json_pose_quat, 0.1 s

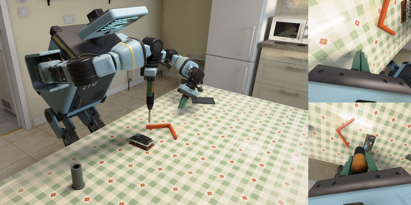R 492 -21 1006, -1 -1 -100, 50 -87 0, 34. L 487 286 815, -12 -52 -84, -59 -65 49, 2. Base. Camera 1109 -865 1429, -52 74 -41, 81 59 3
{"right": {"position": [0.492, -0.021, 1.006], "rotation": [0.002, 0.966, 0.259, -0.005], "gripper": 0.034}, "left": {"position": [0.487, 0.286, 0.815], "rotation": [0.277, 0.907, -0.317, 0.028], "gripper": 0.002}, "base": [0.000, 0.000, 0.000]}

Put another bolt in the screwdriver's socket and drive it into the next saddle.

{"right": {"position": [0.492, -0.021, 1.007], "gripper": 0.000}, "left": {"position": [0.487, 0.249, 0.815], "rotation": [0.306, 0.874, -0.370, 0.074], "gripper": 0.000}}
